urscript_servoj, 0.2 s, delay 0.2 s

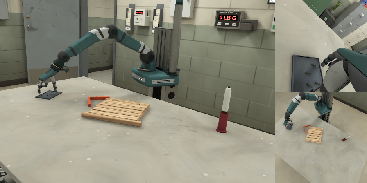R joints -4 53 70 20 -6, 782 62 32, 1 -7 -100, 99 16 0, 57, tips 15 -3 124, 15 93 126, 6 44 74. Torso joints 508. Base. Camera 905 1599 501, -42 -86 -29, -90 42 6
servoj([-0.0700, 0.9321, 1.2169, 0.3428, -0.1108])
rq_move(105)
set_thumb([0.015, -0.003, 0.124])
set_index([0.015, 0.093, 0.126])
set_middle([0.006, 0.044, 0.074])
set_torso([0.508])
set_base([0.000, 0.000, 0.0000])

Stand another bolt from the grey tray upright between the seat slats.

servoj([-0.0683, 0.9321, 1.2143, 0.3453, -0.1121])
rq_move(173)
set_thumb([0.016, 0.017, 0.110])
set_index([0.016, 0.080, 0.112])
set_base([0.000, 0.000, -0.0002])
